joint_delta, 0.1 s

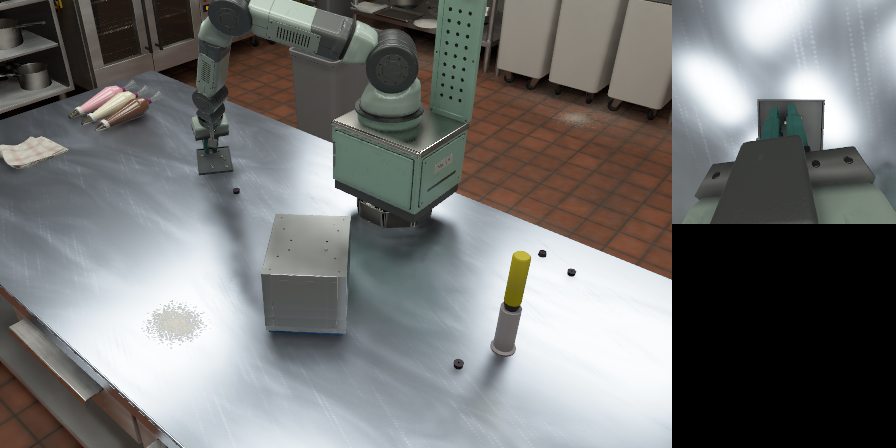R joints 52 67 -25 97 17 4 40, 120 -580 20, -20 -39 -90, -90 44 0, 12. Camera 1136 790 892, -62 -54 -57, -66 75 0

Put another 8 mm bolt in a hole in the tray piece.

R499500500501500499500488
